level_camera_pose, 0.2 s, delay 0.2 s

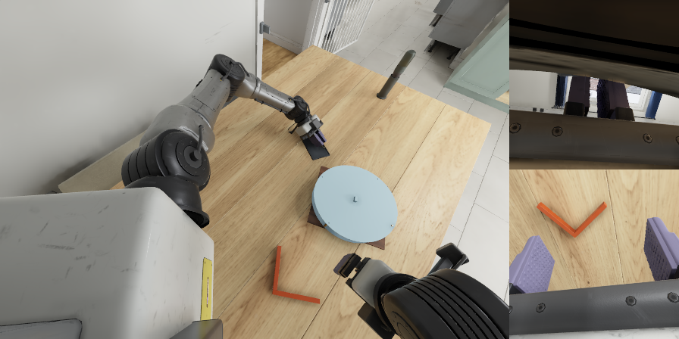R 199 397 -12, 13 98 12, 70 0 -71, 94. L 270 643 499, 63 50 -60, 69 0 73, 11. Base. Camera 671, 0 87 50, 100 0 0
R550599247513598512570500429094 L568661375563550440569500573011 B500500500

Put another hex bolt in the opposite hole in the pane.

L568661375563550440569500573001
